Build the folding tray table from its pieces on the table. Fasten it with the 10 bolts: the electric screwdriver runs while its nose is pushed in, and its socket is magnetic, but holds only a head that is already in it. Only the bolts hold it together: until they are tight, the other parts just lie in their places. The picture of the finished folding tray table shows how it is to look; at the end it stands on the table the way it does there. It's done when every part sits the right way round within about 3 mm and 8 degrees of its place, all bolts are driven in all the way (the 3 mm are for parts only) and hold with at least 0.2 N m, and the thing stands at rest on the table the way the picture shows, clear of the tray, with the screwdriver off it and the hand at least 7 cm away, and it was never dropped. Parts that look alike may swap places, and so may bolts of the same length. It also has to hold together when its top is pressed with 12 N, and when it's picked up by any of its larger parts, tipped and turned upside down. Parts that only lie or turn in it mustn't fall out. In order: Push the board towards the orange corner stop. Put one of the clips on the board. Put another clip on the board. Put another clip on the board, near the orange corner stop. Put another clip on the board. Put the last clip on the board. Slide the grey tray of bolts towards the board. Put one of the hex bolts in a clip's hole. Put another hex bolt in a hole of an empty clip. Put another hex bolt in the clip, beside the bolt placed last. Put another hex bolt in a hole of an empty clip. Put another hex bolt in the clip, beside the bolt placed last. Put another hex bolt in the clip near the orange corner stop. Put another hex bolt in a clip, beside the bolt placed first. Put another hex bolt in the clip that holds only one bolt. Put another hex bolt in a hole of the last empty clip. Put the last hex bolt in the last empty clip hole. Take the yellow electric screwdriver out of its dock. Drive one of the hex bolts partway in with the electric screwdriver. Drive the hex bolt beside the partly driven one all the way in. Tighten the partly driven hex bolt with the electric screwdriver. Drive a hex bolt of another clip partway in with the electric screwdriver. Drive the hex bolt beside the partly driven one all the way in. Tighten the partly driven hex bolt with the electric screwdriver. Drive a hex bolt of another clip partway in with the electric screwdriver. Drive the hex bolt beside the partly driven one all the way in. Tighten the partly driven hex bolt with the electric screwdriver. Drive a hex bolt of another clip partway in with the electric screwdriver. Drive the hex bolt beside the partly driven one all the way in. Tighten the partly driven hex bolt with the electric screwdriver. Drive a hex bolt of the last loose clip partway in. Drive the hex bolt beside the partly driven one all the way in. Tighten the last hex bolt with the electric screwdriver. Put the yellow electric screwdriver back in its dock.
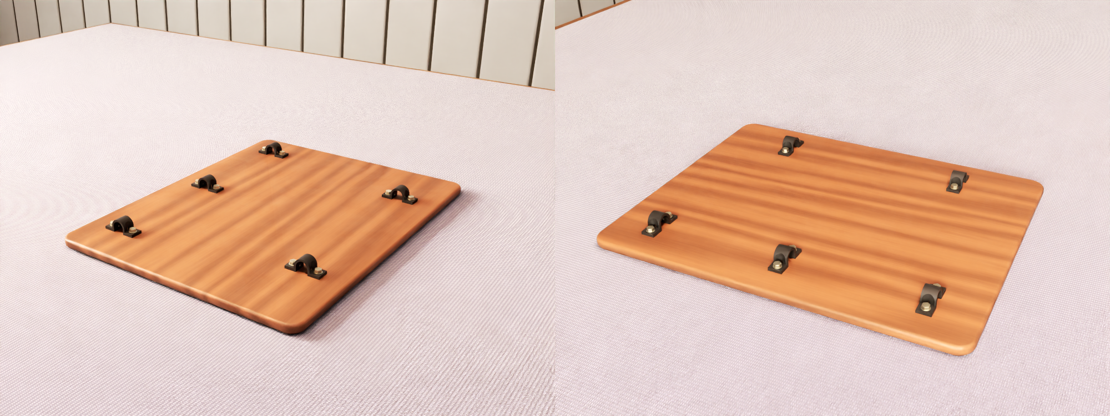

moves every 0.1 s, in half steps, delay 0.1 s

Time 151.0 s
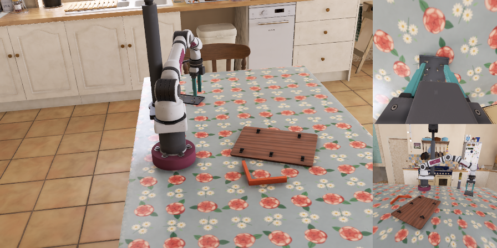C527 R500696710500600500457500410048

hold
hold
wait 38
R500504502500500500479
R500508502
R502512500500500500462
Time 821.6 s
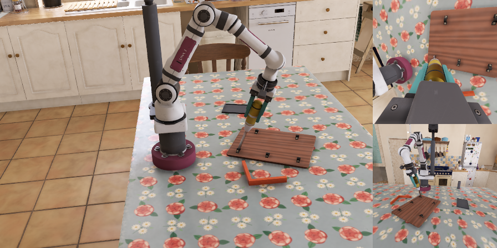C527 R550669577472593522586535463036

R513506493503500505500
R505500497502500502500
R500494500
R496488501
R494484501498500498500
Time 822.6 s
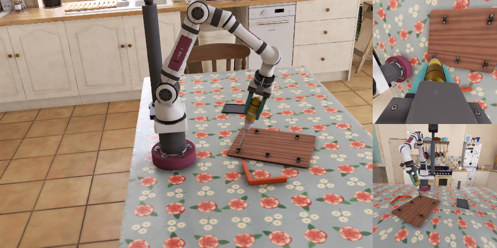C527 R546665576486598516590519461036

R467490501489498474500
R482498500493498485500
R494498499497500495500
hold
hold
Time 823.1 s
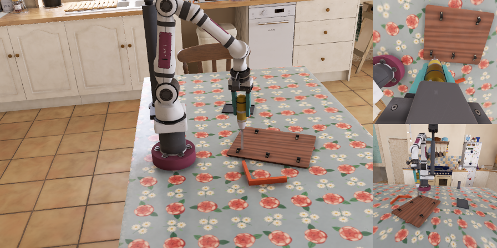C527 R540663576505600508592499460036

hold
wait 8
R498498502
R496498503498500502500
R497502507495500505500
R499504515491500506500
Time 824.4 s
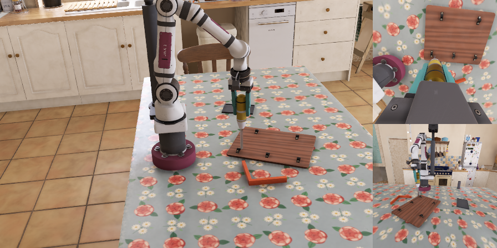C527 R540663576503600508592500460036

R498504519491500506500
R496502519491500506500
R495502515491500506500
R496502511493500504500
hold
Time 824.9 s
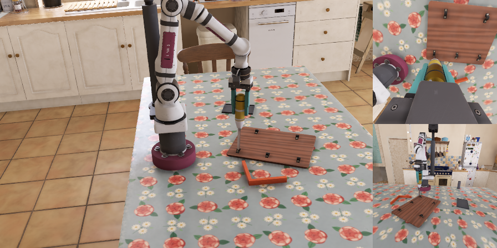C527 R539665580498600499592502460036

hold
hold
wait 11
R500500500
hold
hold
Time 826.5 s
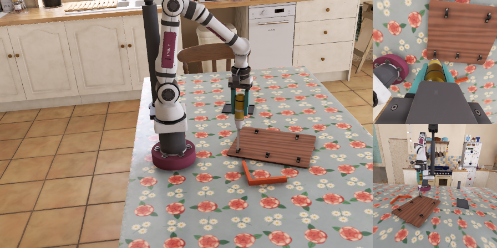C527 R538665581497600498592502460036

hold
R500500500
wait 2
R500498498
R500500498
hold
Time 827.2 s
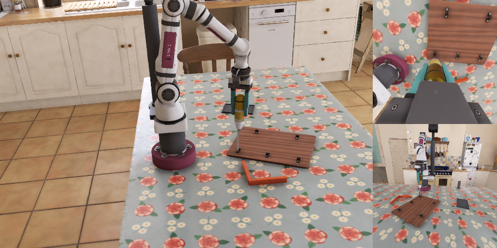C527 R538666581497600498592502460036

hold
R500498500
R500500500
hold
hold
R500498500
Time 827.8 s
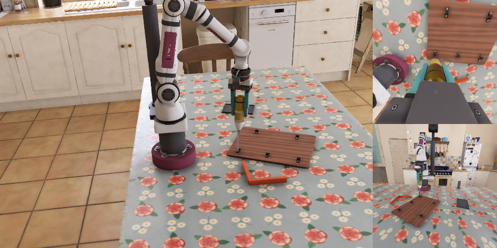C527 R538666581497600498592502460036

R500500500
hold
R500500500
hold
hold
